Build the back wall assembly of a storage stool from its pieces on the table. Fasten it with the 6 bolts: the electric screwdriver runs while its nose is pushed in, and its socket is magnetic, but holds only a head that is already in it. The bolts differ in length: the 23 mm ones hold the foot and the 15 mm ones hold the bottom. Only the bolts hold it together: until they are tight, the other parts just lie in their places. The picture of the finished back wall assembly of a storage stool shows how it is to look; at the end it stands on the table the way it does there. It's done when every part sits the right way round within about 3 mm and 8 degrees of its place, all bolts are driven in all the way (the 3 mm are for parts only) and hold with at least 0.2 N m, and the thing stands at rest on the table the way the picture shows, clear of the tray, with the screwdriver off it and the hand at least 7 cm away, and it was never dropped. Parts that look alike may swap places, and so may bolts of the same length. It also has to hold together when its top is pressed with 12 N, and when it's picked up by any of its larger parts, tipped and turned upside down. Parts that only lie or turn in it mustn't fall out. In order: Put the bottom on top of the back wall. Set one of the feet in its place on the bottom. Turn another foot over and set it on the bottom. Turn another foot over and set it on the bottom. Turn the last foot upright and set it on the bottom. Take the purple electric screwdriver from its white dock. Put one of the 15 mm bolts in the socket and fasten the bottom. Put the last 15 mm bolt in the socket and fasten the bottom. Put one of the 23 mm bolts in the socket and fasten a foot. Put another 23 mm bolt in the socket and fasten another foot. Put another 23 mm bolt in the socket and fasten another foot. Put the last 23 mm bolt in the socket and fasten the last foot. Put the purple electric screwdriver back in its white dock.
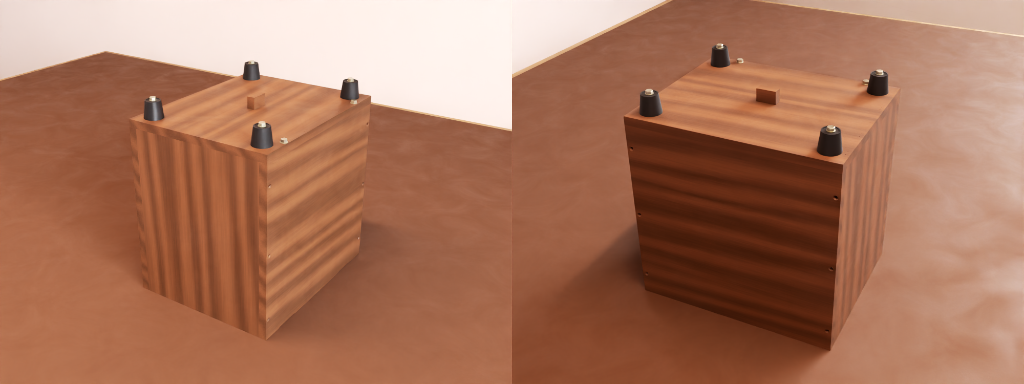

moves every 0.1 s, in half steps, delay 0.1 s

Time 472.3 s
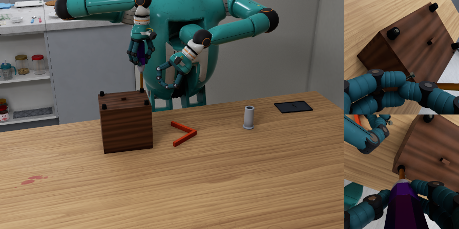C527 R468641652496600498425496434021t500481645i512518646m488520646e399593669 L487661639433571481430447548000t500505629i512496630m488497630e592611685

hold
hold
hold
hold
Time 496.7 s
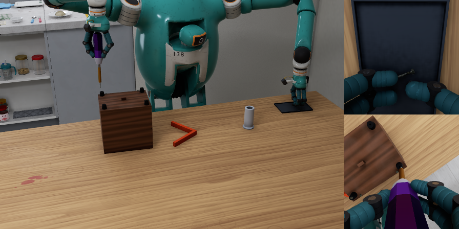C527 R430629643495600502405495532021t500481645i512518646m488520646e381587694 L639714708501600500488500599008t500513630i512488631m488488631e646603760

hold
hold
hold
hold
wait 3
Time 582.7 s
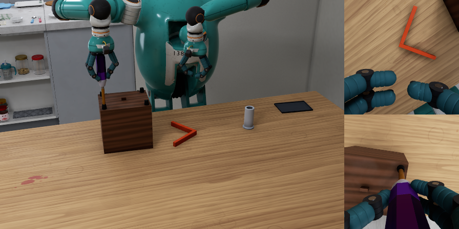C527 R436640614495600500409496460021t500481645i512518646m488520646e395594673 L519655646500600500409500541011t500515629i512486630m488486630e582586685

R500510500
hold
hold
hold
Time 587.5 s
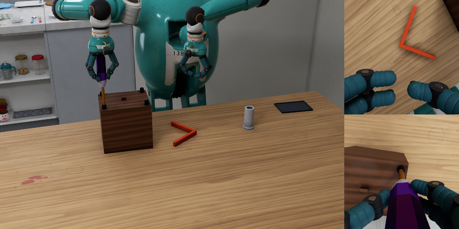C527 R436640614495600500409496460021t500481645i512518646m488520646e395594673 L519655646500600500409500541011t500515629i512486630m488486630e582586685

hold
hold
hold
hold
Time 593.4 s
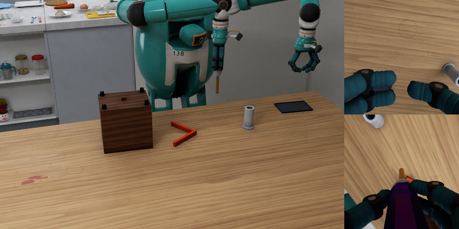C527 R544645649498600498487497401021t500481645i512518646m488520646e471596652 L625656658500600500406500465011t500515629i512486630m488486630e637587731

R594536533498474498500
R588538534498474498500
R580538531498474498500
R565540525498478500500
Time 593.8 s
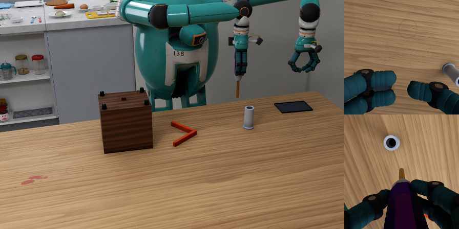C527 R565653656500600497507497400021t500481645i512518646m488520646e490600659 L625656658500600500406500465011t500515629i512486630m488486630e637587731

R550538519498480500500
R531532512498484498500
R515524506500490498500
R508514503
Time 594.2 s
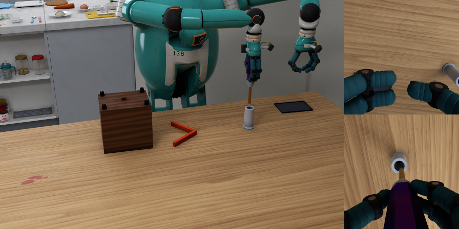C527 R576662661500600496522496402021t500481645i512518646m488520646e501604666 L625656658500600500406500465011t500515629i512486630m488486630e637587731

R502506502
R500502500
hold
hold
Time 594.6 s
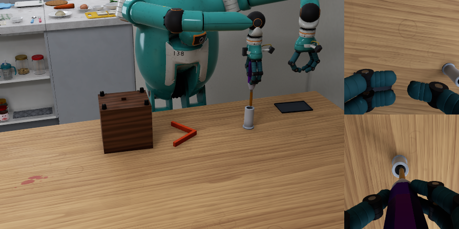C527 R577664661501600497523497403021t500481645i512518646m488520646e502606667 L625656658500600500406500465011t500515629i512486630m488486630e637587731

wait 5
R500500500
R498506502
R498520502502500502500
R500534502
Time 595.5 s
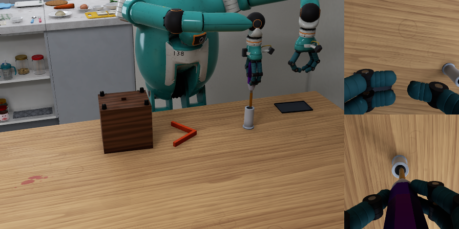C527 R577666661501600497523497403021t500481645i512518646m488520646e502606667 L625656658500600500406500465011t500515629i512486630m488486630e637587731

R500546502
R500552502
R500554500
R500556500 L500500500
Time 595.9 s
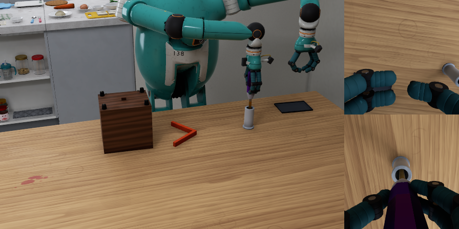C527 R577676662500600498523498403021t500481645i512518646m488520646e503611667 L625656658500600500406500465011t500515629i512486630m488486630e637587731

R502548500
R500536502
R500524502
R498514502
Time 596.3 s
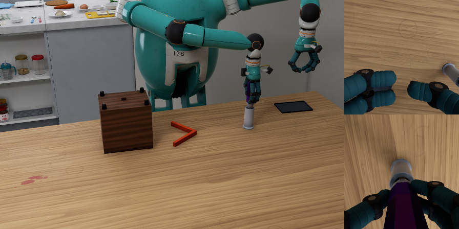C527 R577686662500600498523498403021t500481645i512518646m488520646e503617668 L625656658500600500406500465011t500515629i512486630m488486630e637587731

R498506502
hold
hold
hold
hold
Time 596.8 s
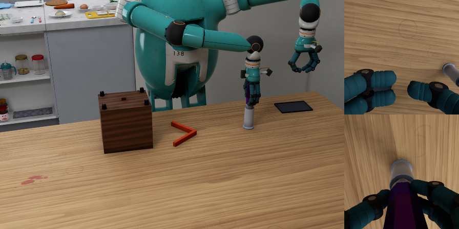C527 R577688662500600497523497403020t500481645i512518646m488520646e503618668 L625656658500600500406500465011t500515629i512486630m488486630e637587731

R500500500t500523489i500482493m500480492
Rt500510497i500492498m500491498
Rt500499500i500501500m500501500
Rt500498500i500502500m500502500
Rt500497500i500503500m500503500
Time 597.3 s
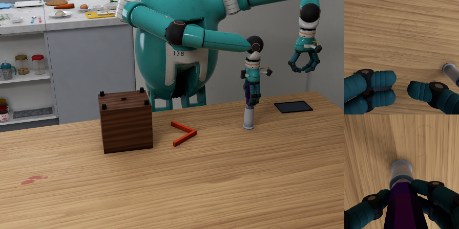C527 R577688662500600497523497403022t500480645i512519646m488521647e503619669 L625656658500600500406500465011t500515629i512486630m488486630e637587731

Rt500497500i500504500m500503500
Rt500489500i500511500m500510500
Rt500488500i500515500m500514500
Rt500490500i500512500m500511500
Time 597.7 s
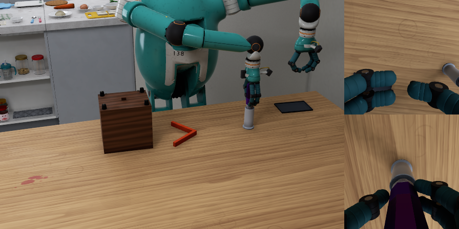C527 R577688662500600497523498403032t500475646i512524646m488525647e503619669 L625656658500600500406500465011t500515629i512486630m488486630e637587731

Ri500506500m500504500
Ri500501500
R500490500t500499500
R500476500
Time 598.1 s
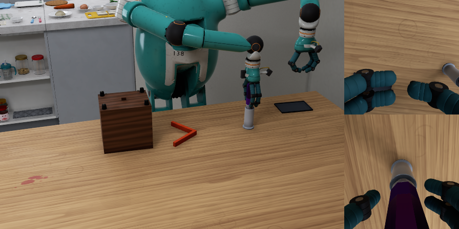C527 R577688662500600497523498403052t500466646i512535646m488535647e503619669 L625656658500600500406500465011t500515629i512486630m488486630e637587731

R500452500
R498432498
R498422498
R498420502
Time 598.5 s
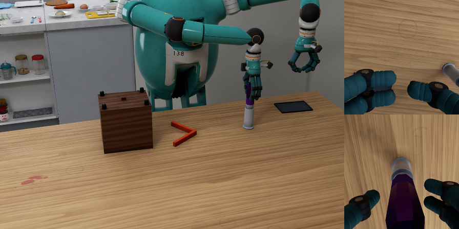C527 R577678662500600497523497403052t500465646i512534646m488534647e503613667 L625656658500600500406500465011t500515629i512486630m488486630e637587731

R500426502
R500438502
R498458500
R498478500
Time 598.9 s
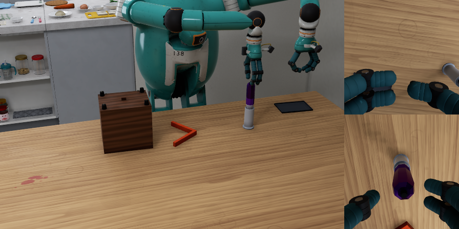C527 R577662662500600497523497403052t500465646i512534646m488534647e502604667 L625656658500600500406500465011t500515629i512486630m488486630e637587731

R500492500
hold
hold
hold
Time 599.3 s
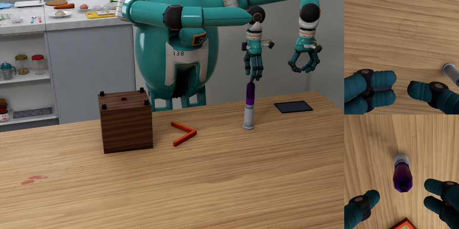C527 R576659662500600497523498403052t500465646i512534646m488534647e502602667 L625656658500600500406500465011t500515629i512486630m488486630e637587731

hold
hold
hold
hold
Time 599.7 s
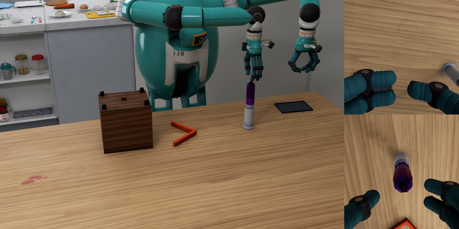C527 R576659662500600497523498403052t500465646i512534646m488534647e502602667 L625656658500600500406500465011t500515629i512486630m488486630e637587731

hold
hold
hold
hold
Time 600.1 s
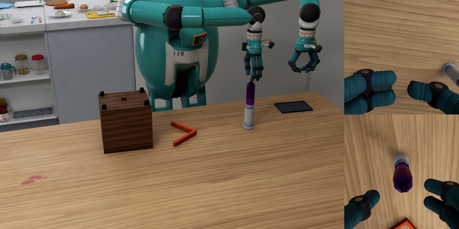C527 R576659662500600497523498403052t500465646i512534646m488534647e502602667 L625656658500600500406500465011t500515629i512486630m488486630e637587731

done
